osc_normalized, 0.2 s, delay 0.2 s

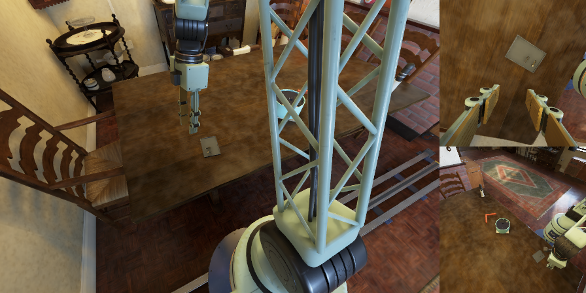R 570 86 160, -15 19 -97, -97 -23 10, 60. Base. Camera 49 180 669, 56 -25 -79, -41 -91 0

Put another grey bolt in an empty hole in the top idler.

[-0.034, -0.062, -0.019, 0.031, 0.135, -0.355, 0.32, 0.000, 0.000, 0.000]
